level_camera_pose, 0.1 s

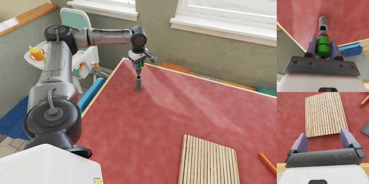R 261 532 -185, 27 53 80, 95 0 -32, 94. L 0 478 542, 0 100 -1, -78 0 -62, 37. Base. Head 69 54. Camera 688, 0 81 59, 100 0 0
R565633204527553580595500468094 L500620385500600499422500438037 B500500500 E500500

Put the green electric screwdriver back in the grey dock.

L500624385500600499422500438028
